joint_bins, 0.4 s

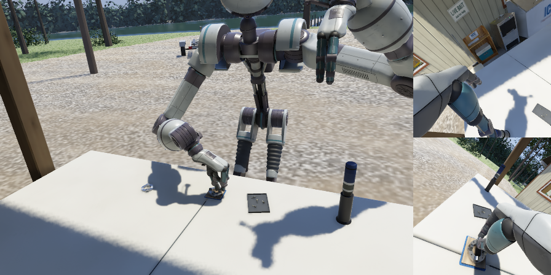R joints 50 29 -41 110 65 -74 -35, 570 19 39, 0 9 -100, 10 99 9, 0, tips 22 45 154, 25 68 155, 9 56 78. L joints 81 64 -17 123 72 -107 39, 591 377 507, 0 0 -100, -100 0 0, 119, tips 21 14 152, 30 -130 154, 6 -130 154. Torso joints 470. Base. Camera 1448 436 675, -81 -43 -39, -43 90 -8

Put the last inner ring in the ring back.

127 128 128 126 127 129 128 1 128 128 128 128 128 128 128 128 128 128 128 128 128 128 128 128 255 128 128 128 128 128 128 128 128 128 128 128 128 128
